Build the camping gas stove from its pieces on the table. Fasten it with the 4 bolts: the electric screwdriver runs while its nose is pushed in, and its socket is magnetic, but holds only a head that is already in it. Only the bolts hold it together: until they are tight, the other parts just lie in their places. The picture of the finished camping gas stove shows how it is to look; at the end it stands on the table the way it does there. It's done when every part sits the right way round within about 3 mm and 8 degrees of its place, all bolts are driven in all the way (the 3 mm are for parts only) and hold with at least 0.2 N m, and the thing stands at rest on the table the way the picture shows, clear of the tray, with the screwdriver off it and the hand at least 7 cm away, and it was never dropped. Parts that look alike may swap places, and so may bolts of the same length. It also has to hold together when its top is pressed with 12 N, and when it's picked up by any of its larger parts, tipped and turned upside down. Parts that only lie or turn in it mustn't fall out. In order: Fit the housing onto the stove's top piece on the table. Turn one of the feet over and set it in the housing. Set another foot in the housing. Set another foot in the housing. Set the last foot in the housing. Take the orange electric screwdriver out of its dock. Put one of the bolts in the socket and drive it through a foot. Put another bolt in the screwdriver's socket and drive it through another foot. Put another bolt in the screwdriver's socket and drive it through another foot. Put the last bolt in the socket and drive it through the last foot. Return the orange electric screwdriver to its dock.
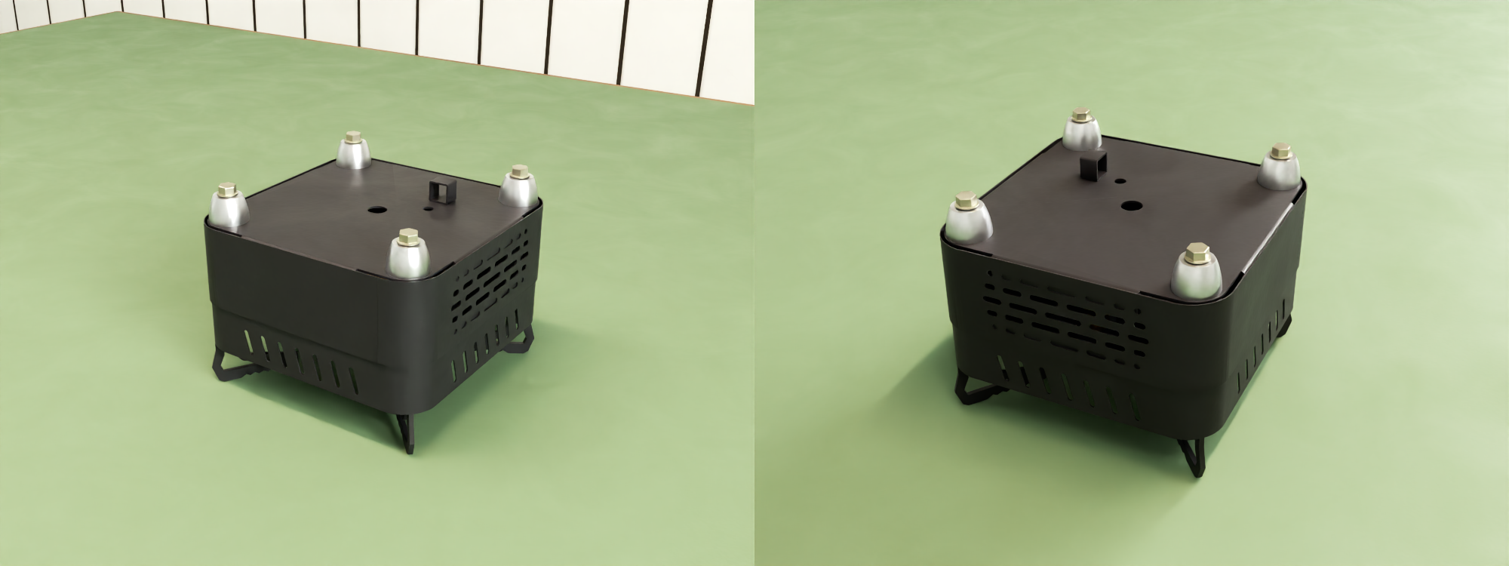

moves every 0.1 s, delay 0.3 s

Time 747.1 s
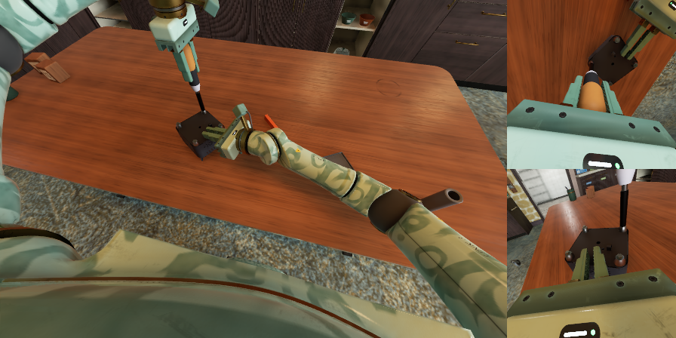C561 R462599337414527544545498589010e571586273 L457568360498600500475500403034e404528312 E514560

hold
hold
hold
hold
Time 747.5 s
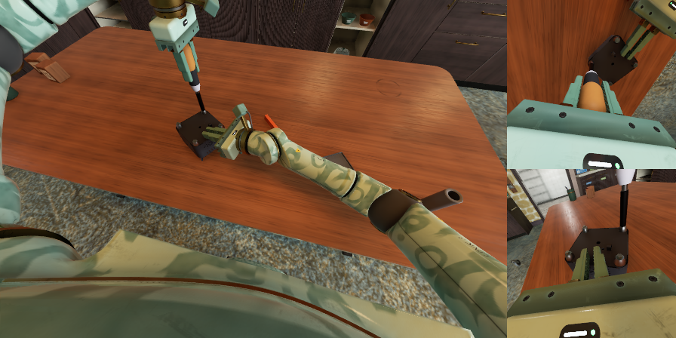C561 R462599337414527544545498589010e571586273 L457568360498600500475500403034e404528312 E514560

hold
hold
hold
hold
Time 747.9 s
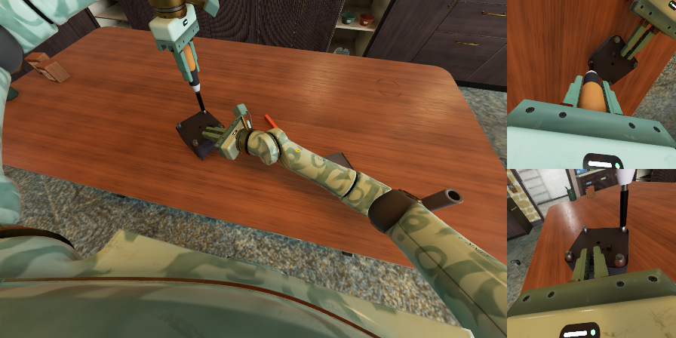C561 R462599337414527544545498589010e571586273 L457568360498600500475500403034e404528312 E514560

hold
hold
hold
hold
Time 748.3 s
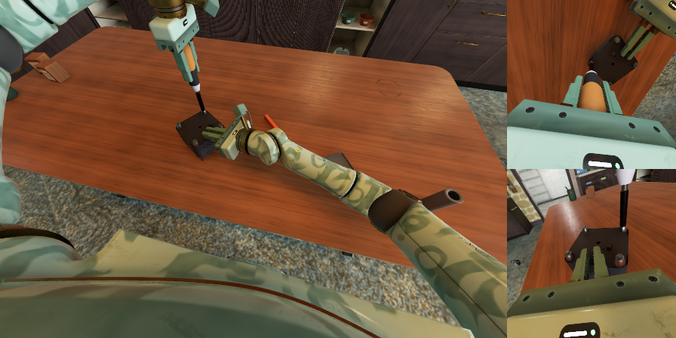C561 R462599337414527544545498589010e571586273 L457568360498600500475500403034e404528312 E514560

hold
hold
hold
hold
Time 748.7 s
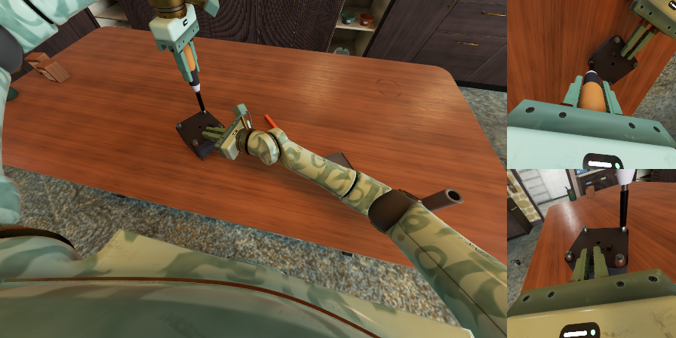C561 R462599337414527544545498589010e571586273 L457568360498600500475500403034e404528312 E514560

hold
hold
hold
hold
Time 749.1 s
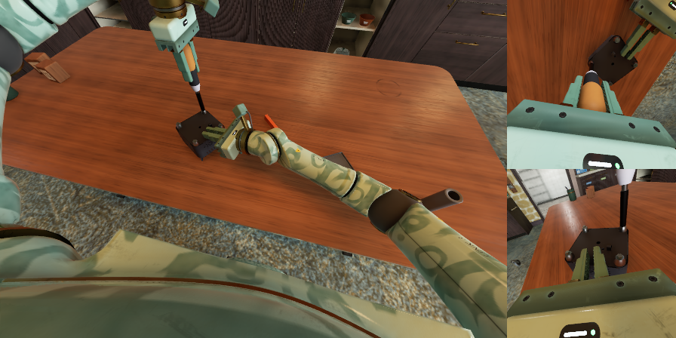C561 R462599337414527544545498589010e571586273 L457568360498600500475500403034e404528312 E514560

hold
hold
hold
hold
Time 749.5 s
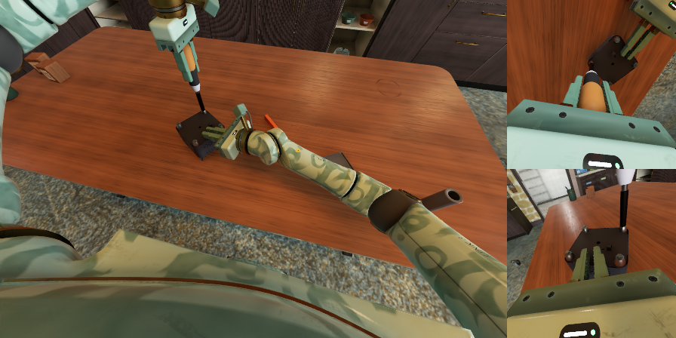C561 R462599337414527544545498589010e571586273 L457568360498600500475500403034e404528312 E514560

hold
hold
hold
hold
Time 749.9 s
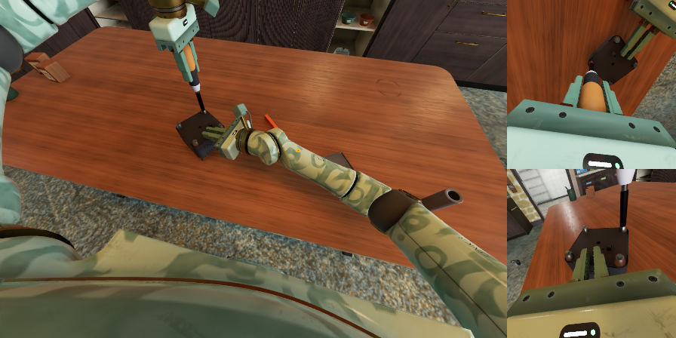C561 R462599337414527544545498589010e571586273 L457568360498600500475500403034e404528312 E514560

hold
hold
hold
hold
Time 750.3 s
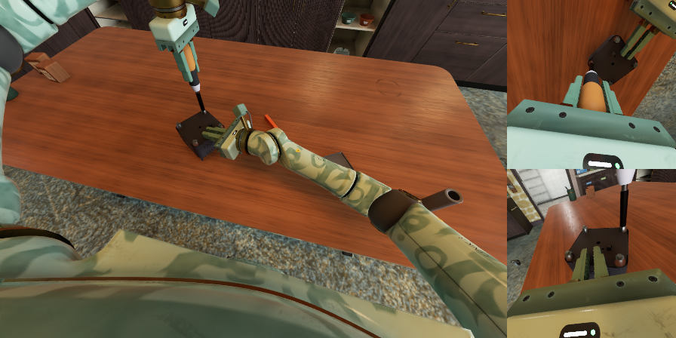C561 R462599337414527544545498589010e571586273 L457568360498600500475500403034e404528312 E514560

hold
hold
hold
hold
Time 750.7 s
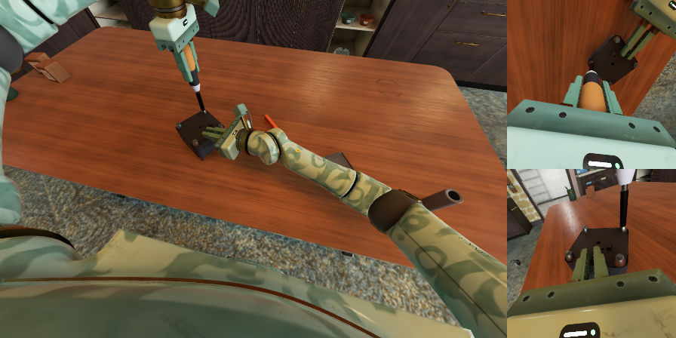C561 R462599337414527544545498589010e571586273 L457568360498600500475500403034e404528312 E514560

hold
hold
hold
hold
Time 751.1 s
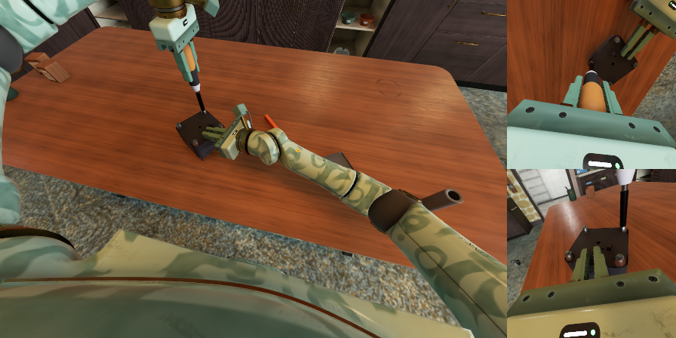C561 R462599337414527544545498589010e571586273 L457568360498600500475500403034e404528312 E514560

hold
L500505500
L500502501
L500499501
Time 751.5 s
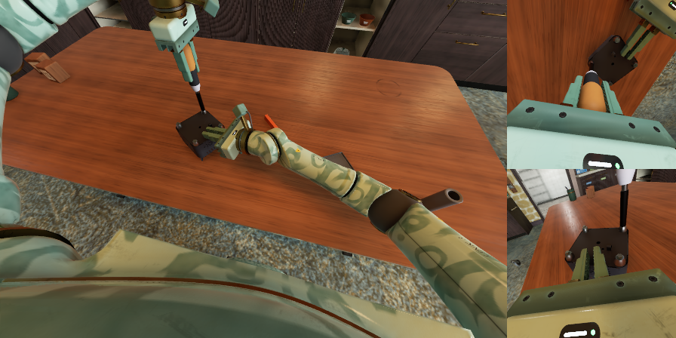C561 R462599337414527544545498589010e571586273 L457568360498600500475500403034e404528312 E514560

L500497500
L500494500
L498487498
L496479494
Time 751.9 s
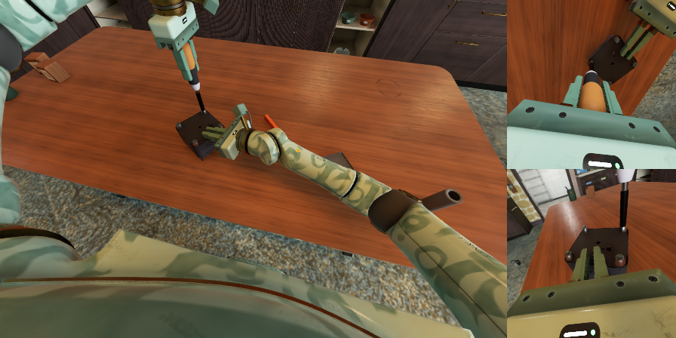C561 R462599337414527544545498589010e571586273 L457567360498600500475499403034e404527312 E514560

L486482484
L475490474
L471499469
L473504470
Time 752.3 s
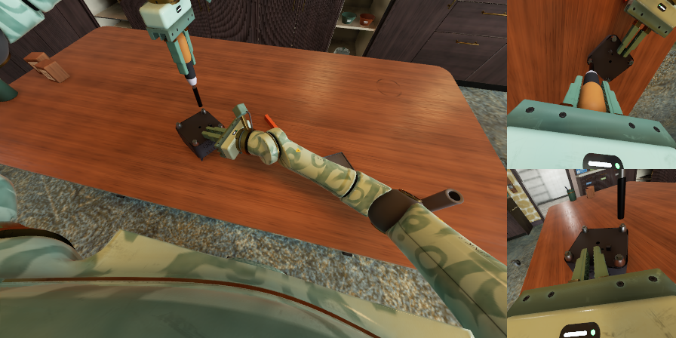C561 R462599336414527544545498589010e571586273 L454561357499600500475500403034e401524309 E514560

L480506477
L487505485
L493503493499500501500
hold
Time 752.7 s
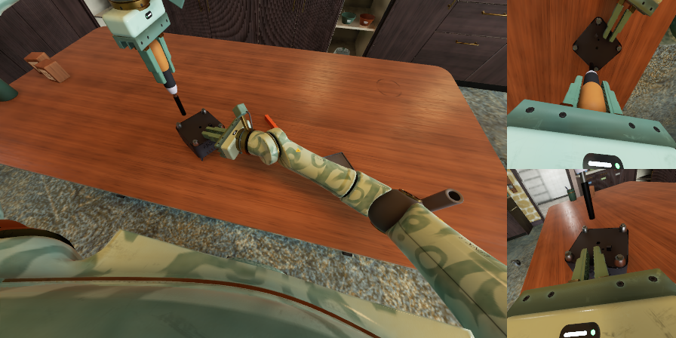C561 R462599337414527544545498589010e571586273 L444562346499600501475500403034e391525302 E514560

L500500500
hold
hold
hold
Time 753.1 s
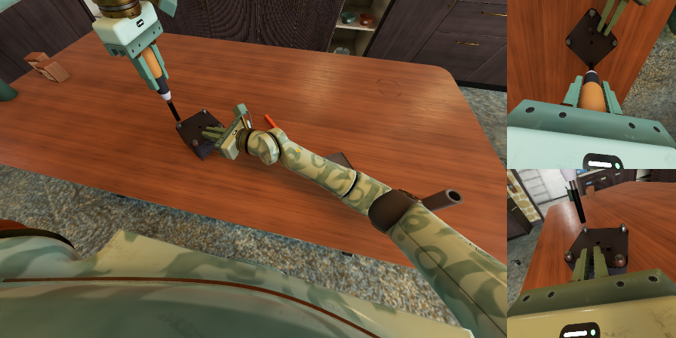C561 R462599337414527544545498589010e571586273 L442563343498600500475499403034e387525299 E514560

hold
hold
hold
hold
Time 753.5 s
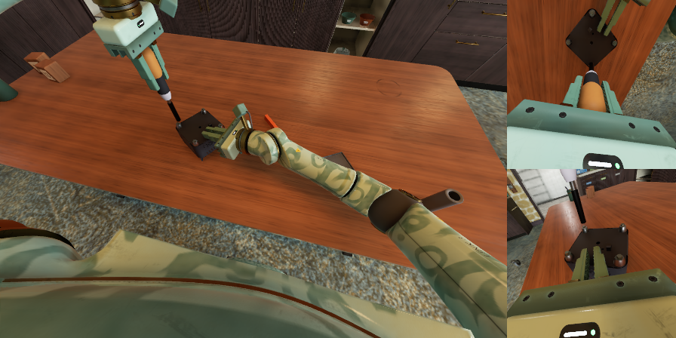C561 R462599337414527544545498589010e571586273 L442563343498600500475499403034e387526299 E514560

hold
hold
hold
hold
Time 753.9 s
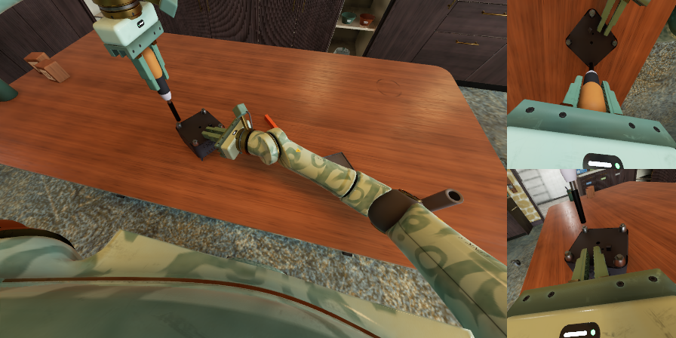C561 R462599337414527544545498589010e571586273 L442563343498600500475499403034e387526299 E514560

hold
hold
hold
hold
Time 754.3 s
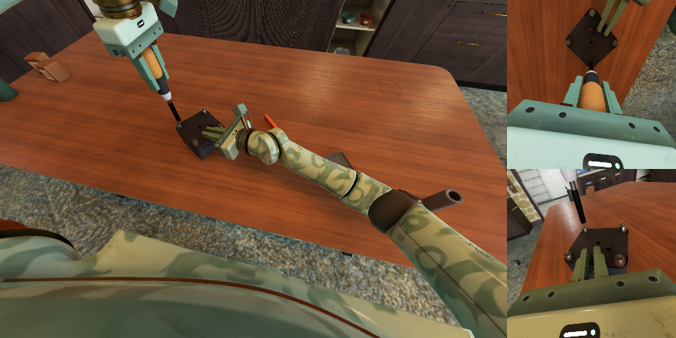C561 R462599337414527544545498589010e571586273 L442563343498600500475499403034e387526299 E514560

hold
hold
hold
hold
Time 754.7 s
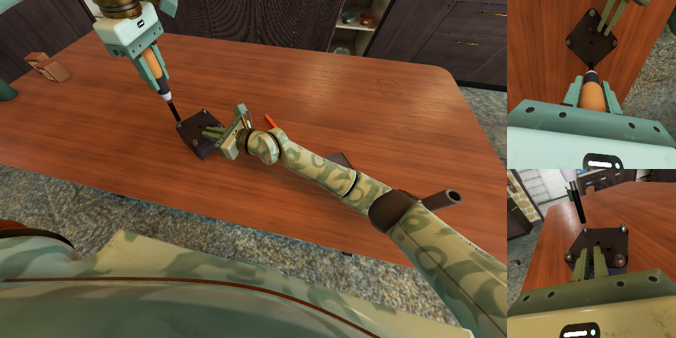C561 R462599337414527544545498589010e571586273 L442563343498600500475499403034e387526299 E514560

hold
hold
hold
hold
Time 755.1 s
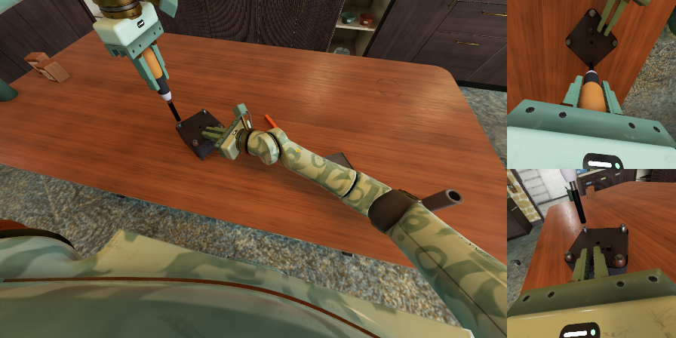C561 R462599337414527544545498589010e571586273 L442563343498600500475499403034e387526299 E514560

hold
hold
hold
hold
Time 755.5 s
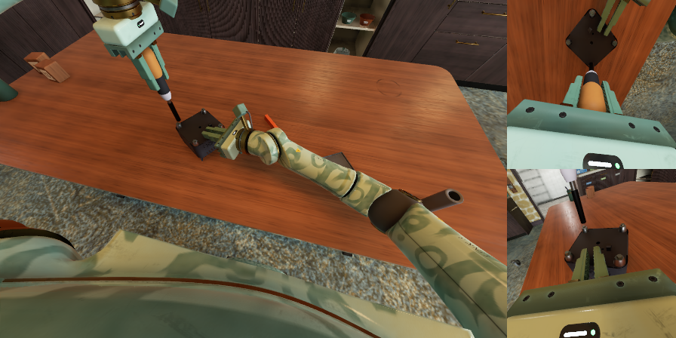C561 R462599337414527544545498589010e571586273 L442563343498600500475499403034e387526299 E514560

hold
L498500500
L493503500
L492505500
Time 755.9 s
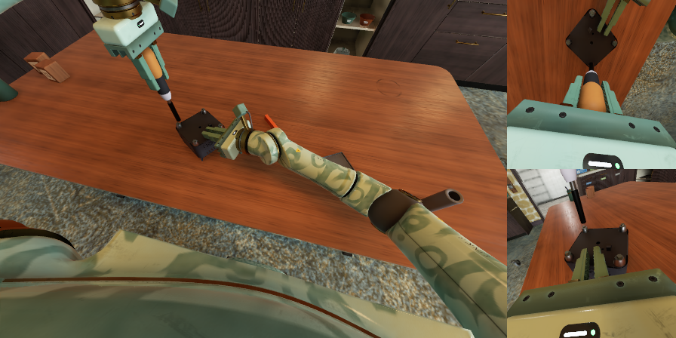C561 R462599337414527544545498589010e571586273 L442563343498600500475499403034e387526299 E514560

L495506500
L499505500
L500504500
L500504500
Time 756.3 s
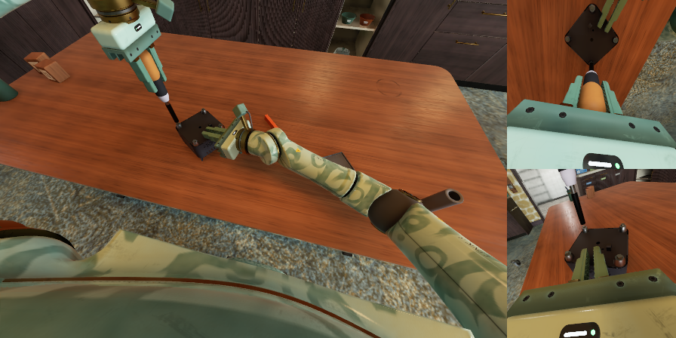C561 R462599337414527544545498589010e571586273 L440565344498600500475499403034e386527298 E514560

L500504499
L500505499
L500507499
L500507499
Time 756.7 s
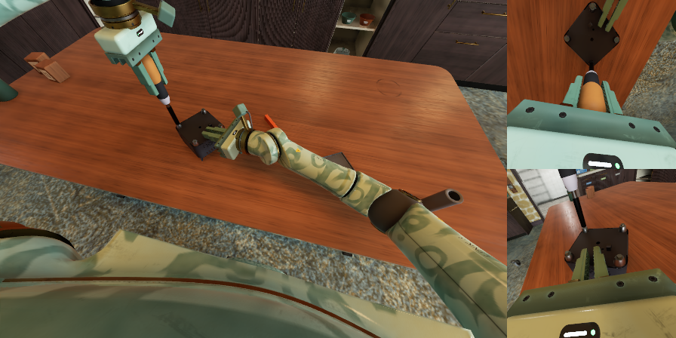C561 R462599336414527544545498589010e571586273 L440567344498600500475500403034e385528298 E514560

hold
hold
hold
hold
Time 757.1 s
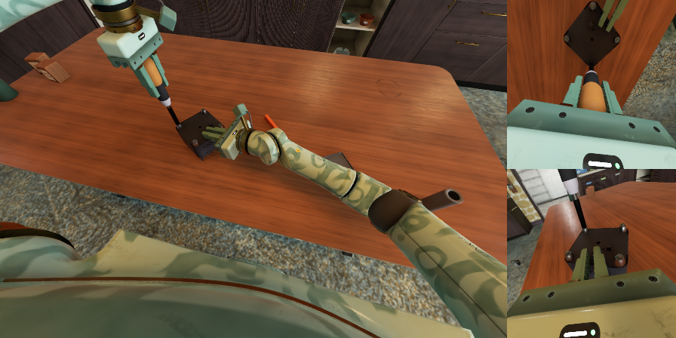C561 R462599337414527544545498589010e571586273 L440568344498600501475500403034e385528298 E514560

hold
hold
hold
hold
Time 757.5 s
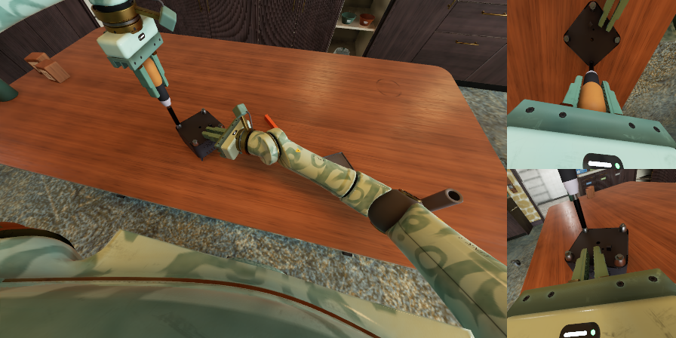C561 R462599337414527544545498589010e571586273 L440568344498600500475500403034e385528298 E514560

L500502500
L500499500
L500496500
L500494499
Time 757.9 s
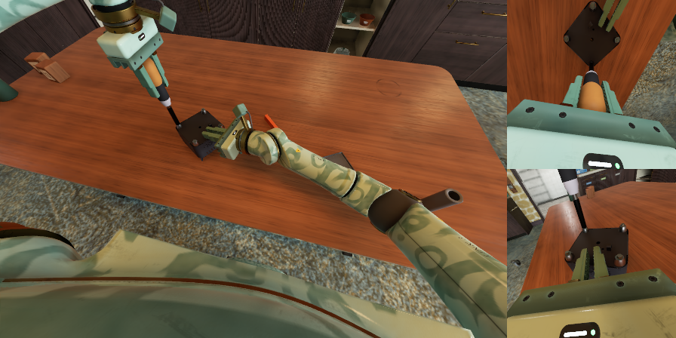C561 R462599337414527544545498589010e571586273 L440568344498600500475500403034e385528298 E514560

L502488498
L505481495
L512480489
L523487477
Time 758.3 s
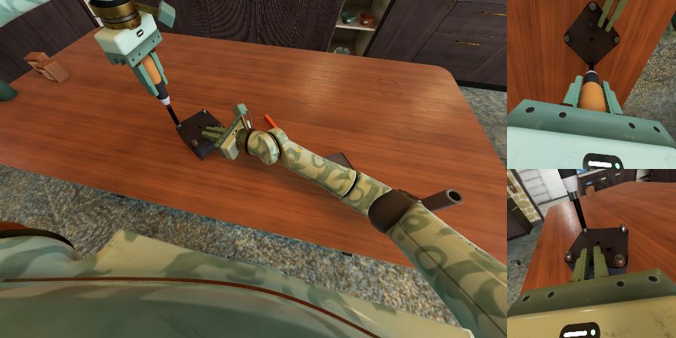C561 R462599336414527544545498589010e571586273 L440565343498600500475499403034e386527298 E514560

L531495469
L532503467
L528507472
L521506480
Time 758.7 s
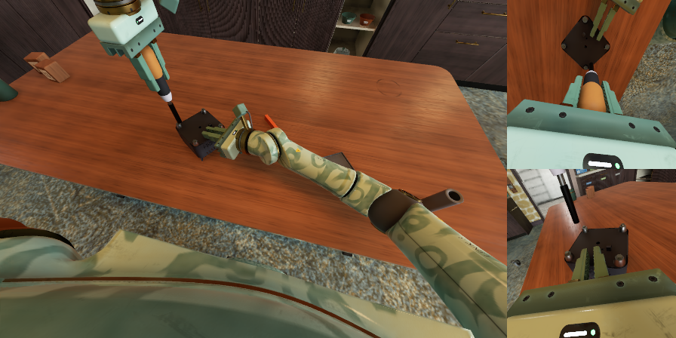C561 R462599336414527544545498589010e571586273 L449560335498600500475500403034e388523299 E514560

L513504488
L506501495
hold
L500499500500500499500
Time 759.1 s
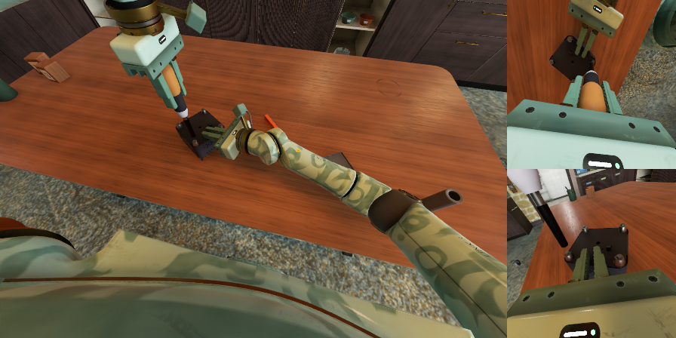C561 R462599337414527544545498589010e571586273 L457563327498600500475499403034e390522301 E514560

hold
hold
hold
hold
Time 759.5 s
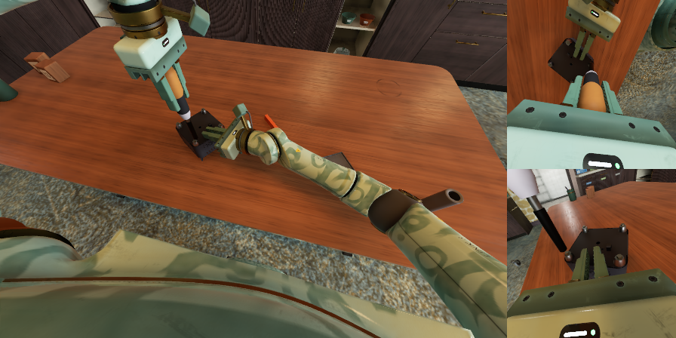C561 R462599336414527544545498589010e571586273 L458563326499600500475499403034e391522302 E514560

hold
hold
hold
hold
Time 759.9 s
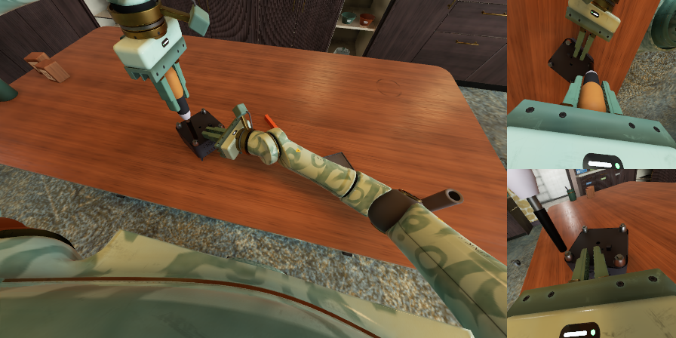C561 R462599337414527544545498589010e571586273 L458563326499600500475499403034e391522302 E514560

hold
hold
hold
hold
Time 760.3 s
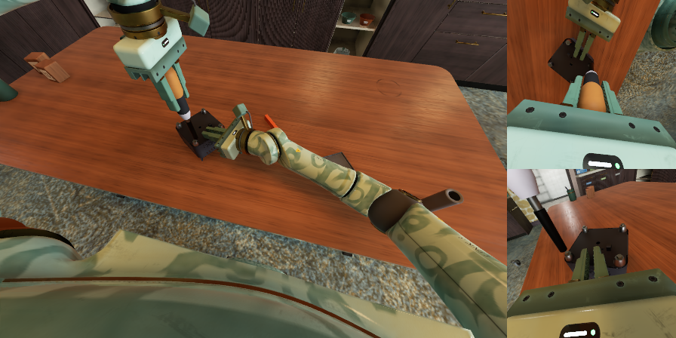C561 R462599337414527544545498589010e571586273 L458563326499600500475499403034e391522302 E514560

hold
hold
hold
hold
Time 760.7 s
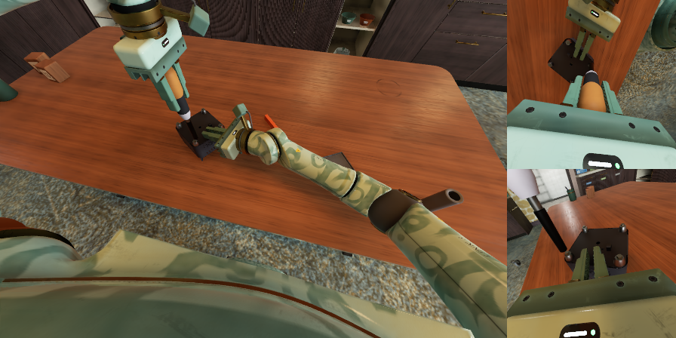C561 R462599337414527544545498589010e571586273 L458563326499600500475499403034e391522302 E514560

hold
hold
hold
hold
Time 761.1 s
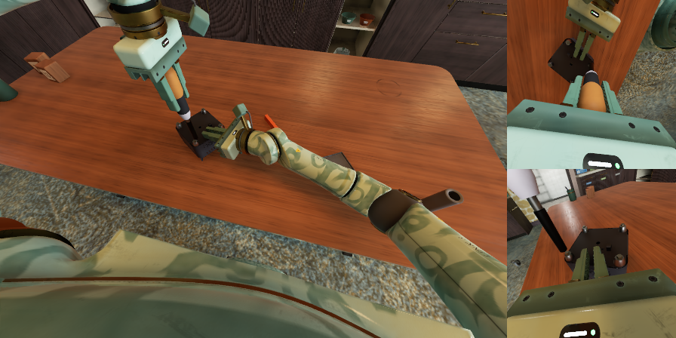C561 R462599337414527544545498589010e571586273 L458563326499600500475499403034e391522302 E514560

hold
hold
hold
hold
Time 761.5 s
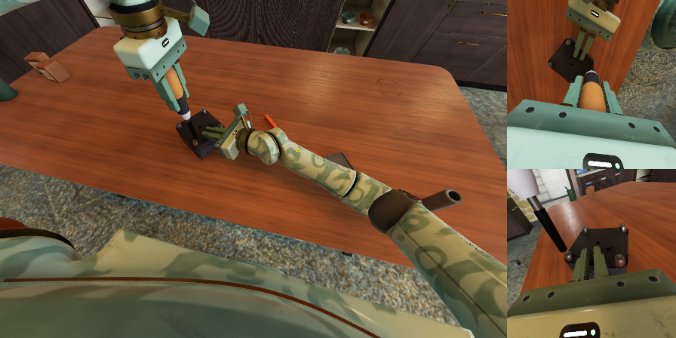C561 R462599337414527544545498589010e571586273 L458563326499600500475499403034e391522302 E514560

hold
L498500500
L494503501
L491505502
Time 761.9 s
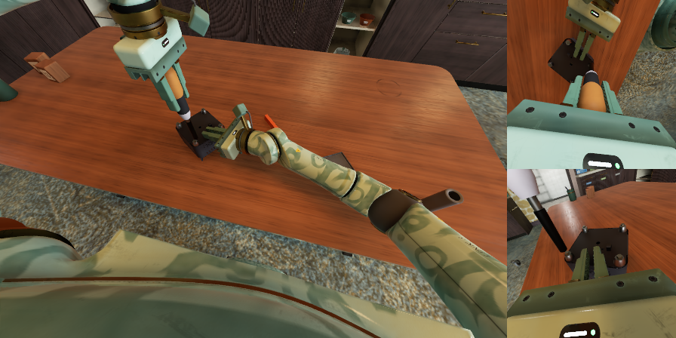C561 R462599337414527544545498589010e571586273 L458563326499600500475499403034e391522302 E514560

L494505501
L498504501
L500504500
L500504500
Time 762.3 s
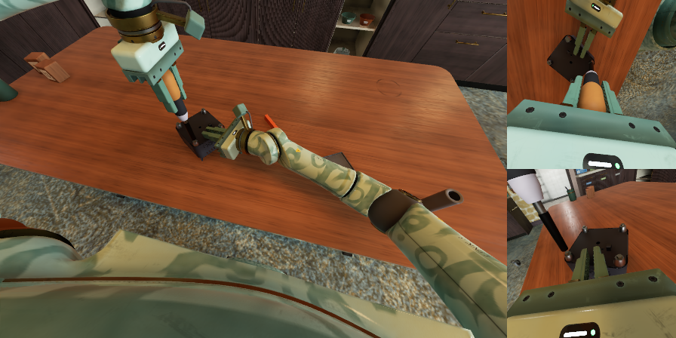C561 R462599337414527544545498589010e571586273 L455565327499600500475499403034e389524300 E514560

L500505499
L500505499
L500506499
L499506500
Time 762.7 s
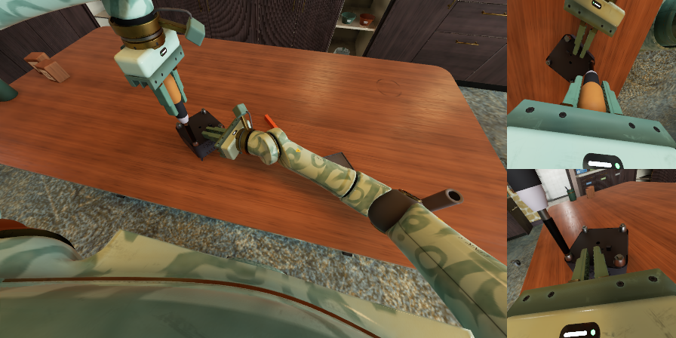C561 R462599336414527544545498589010e571586273 L455567327499600500475500403034e389525300 E514560

L499506500
hold
L500503500
hold
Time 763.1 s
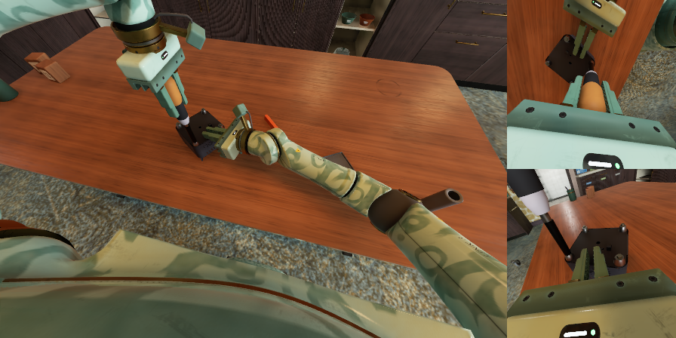C561 R462599337414527544545498589010e571586273 L455568327499600500475500403035e388526301 E514560

hold
hold
hold
hold
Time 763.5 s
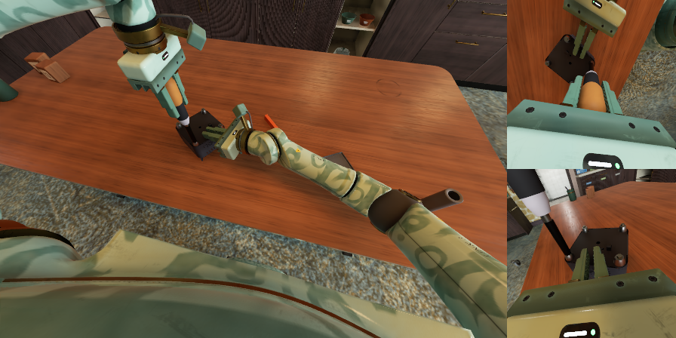C561 R462599337414527544545498589010e571586273 L456568327499600500475500403035e389525301 E514560

hold
hold
hold
hold
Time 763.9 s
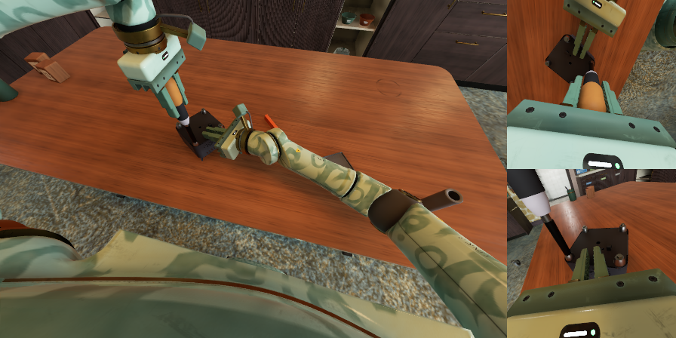C561 R462599337414527544545498589010e571586273 L456568327499600500475500403035e389525301 E514560

hold
hold
hold
hold
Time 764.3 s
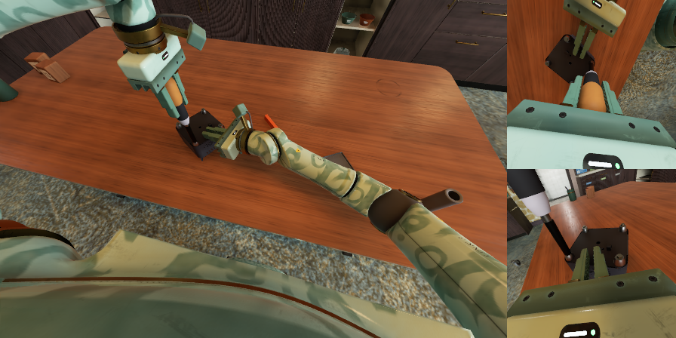C561 R462599337414527544545498589010e571586273 L456568327499600500475500403035e389525301 E514560

hold
hold
hold
hold
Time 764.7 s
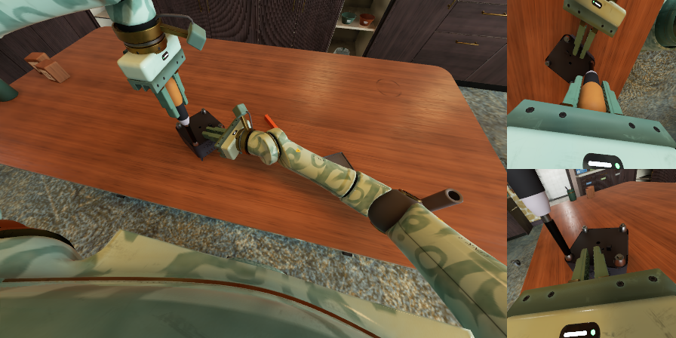C561 R462599337414527544545498589010e571586273 L456568327499600500475500403035e389525301 E514560

hold
hold
hold
hold
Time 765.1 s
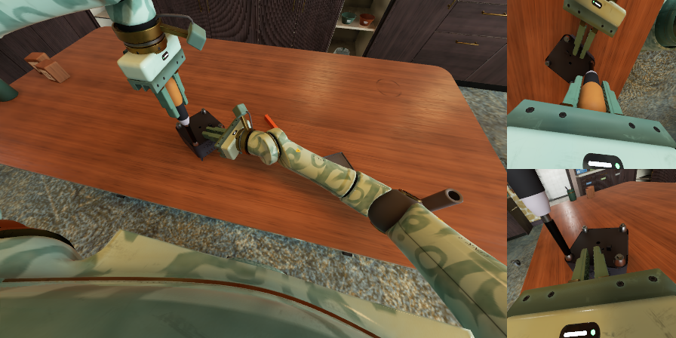C561 R462599337414527544545498589010e571586273 L456568327499600500475500403035e389525301 E514560

hold
hold
hold
hold
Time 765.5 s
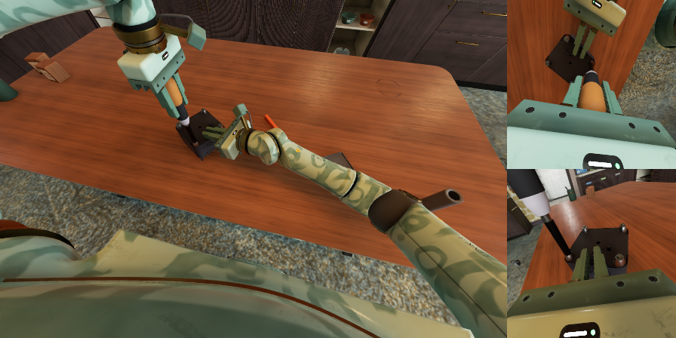C561 R462599337414527544545498589010e571586273 L456568327499600500475500403035e389525301 E514560

hold
hold
hold
hold
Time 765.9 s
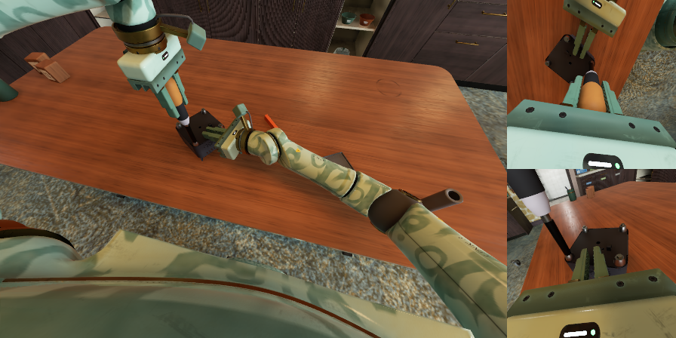C561 R462599337414527544545498589010e571586273 L456568327499600500475500403035e389525301 E514560

hold
hold
hold
hold
